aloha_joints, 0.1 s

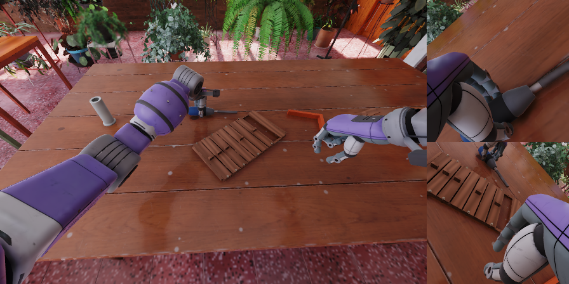R joints 72 61 -36 120 75 -70 0, 483 -197 133, 0 0 -100, 71 71 0, 9, tips 15 30 124, 15 64 125, 7 44 74, -10 40 66. L joints 80 17 -32 66 17 -70 30, 700 184 20, 0 0 -100, -99 -14 0, 30, tips 17 -27 124, 21 -72 125, 4 -72 125, -13 -72 122. Torso joints 356. Base. Head 13 50. Camera 182 17 471, 63 14 -77, 22 -97 0
[1.388, 0.300, -0.557, 1.153, 0.304, -1.224, 0.522, 0.31, 0.017, -0.027, 0.124, 0.021, -0.072, 0.125, 0.004, -0.072, 0.125, -0.013, -0.072, 0.122, 1.251, 1.071, -0.620, 2.088, 1.302, -1.225, 0.001, 0.09, 0.015, 0.030, 0.124, 0.015, 0.064, 0.125, 0.007, 0.044, 0.074, -0.010, 0.040, 0.066, 0.356, 0.000, 0.000, 0.000, 0.225, 0.874]

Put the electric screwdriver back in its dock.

[1.394, 0.305, -0.554, 1.168, 0.314, -1.239, 0.511, 0.16, 0.017, -0.053, 0.115, 0.021, -0.055, 0.121, 0.004, -0.064, 0.122, -0.012, -0.069, 0.121, 1.251, 1.072, -0.619, 2.089, 1.302, -1.224, 0.002, 0.09, 0.015, 0.030, 0.124, 0.015, 0.063, 0.125, 0.007, 0.044, 0.074, -0.010, 0.041, 0.066, 0.356, 0.000, 0.000, 0.000, 0.223, 0.874]
